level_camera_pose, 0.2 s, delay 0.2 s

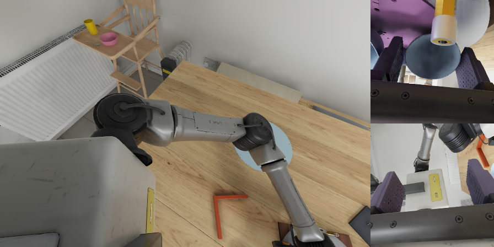R 420 374 -293, -31 8 95, 6 100 -6, 88. L 424 591 -120, 59 80 -11, 19 -1 98, 74. Base. Camera 633, 0 87 50, 100 0 0
R605593177469508595506600494088 L606648220559580489519499598074 B500500500

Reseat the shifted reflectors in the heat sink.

L606648220559580489519499598055
